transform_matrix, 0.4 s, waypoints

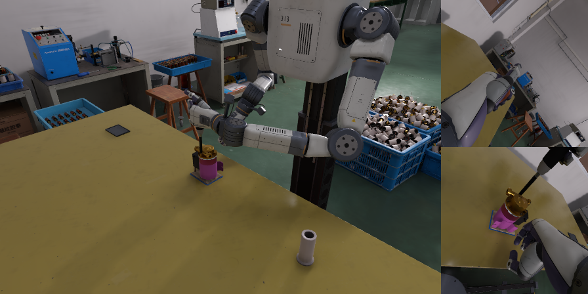R 272 -166 92, 1 0 -100, 94 -35 1, 4, tips 17 33 106, 18 61 107, 6 43 74, -10 40 66, -21 39 59. L 381 -204 304, -64 -76 5, -77 64 -4, 0, tips 66 -95 80, 22 -49 82, 5 -47 81, -12 -43 78, -30 -51 78. Base. Camera 1022 603 712, -58 -64 -50, -73 68 -2
right matrix: 0.347 0.938 0.006 0.272 0.938 -0.347 0.000 -0.166 0.002 0.006 -1.000 0.092; gripper: 0.004; thumb: 0.017 0.033 0.106; index: 0.018 0.061 0.107; middle: 0.006 0.043 0.074; ring: -0.010 0.040 0.066; little: -0.021 0.039 0.059
left matrix: 0.001 -0.766 -0.642 0.381 0.068 0.641 -0.765 -0.204 0.998 -0.043 0.053 0.304; gripper: 0.000; thumb: 0.066 -0.095 0.080; index: 0.022 -0.049 0.082; middle: 0.005 -0.047 0.081; ring: -0.012 -0.043 0.078; little: -0.030 -0.051 0.078
base: 0.000 0.000 0.000

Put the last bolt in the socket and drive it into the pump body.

right matrix: 0.347 0.938 0.005 0.273 0.938 -0.347 -0.001 -0.166 0.001 0.005 -1.000 0.092
left matrix: 0.008 -0.768 -0.640 0.382 0.066 0.639 -0.766 -0.203 0.998 -0.037 0.056 0.298; thumb: 0.065 -0.095 0.080; index: 0.022 -0.049 0.079; middle: 0.005 -0.047 0.078; ring: -0.012 -0.043 0.074; little: -0.030 -0.051 0.077
